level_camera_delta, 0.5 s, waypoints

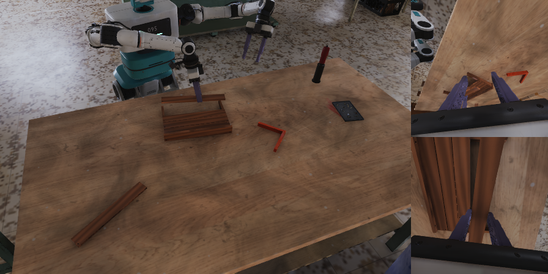R -27 840 1122, 18 98 -3, -8 5 100, 41. L 231 753 1327, -26 82 -51, 89 0 -46, 62. Base. Camera 1693, 0 70 71, 100 0 0

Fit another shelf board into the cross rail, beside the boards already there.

R498519502500500501490 L500500500 B500500500
